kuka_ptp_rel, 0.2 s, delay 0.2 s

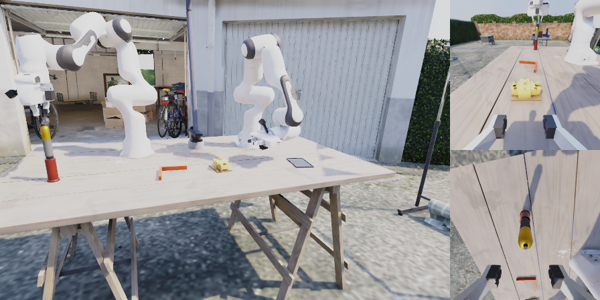R joints 7 -22 -55 138 -22 58 -113, 354 -712 295, -1 -1 -100, -99 17 1, 60. L joints 33 22 -37 154 94 93 9, 401 201 122, 8 -98 -17, -100 -9 0, 45. Camera 1570 -379 448, -90 33 -28, 34 94 2

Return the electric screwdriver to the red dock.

END
